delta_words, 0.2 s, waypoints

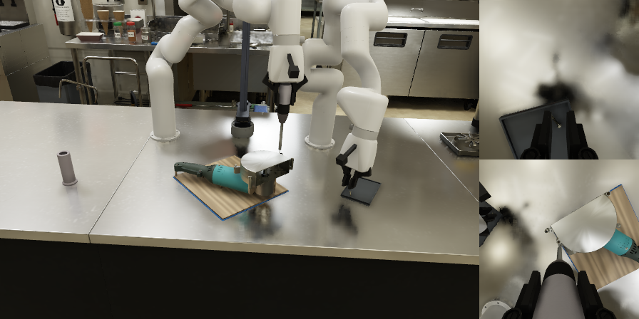R 144 360 1051, 3 98 -18, -99 1 -12, 38. L 371 615 998, -15 98 -14, -67 0 75, 15. Camera 674, 1 48 88, 100 -3 0

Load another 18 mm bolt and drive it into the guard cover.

R down 3 tipaway 0 close 38 L right 0 tipaway 0
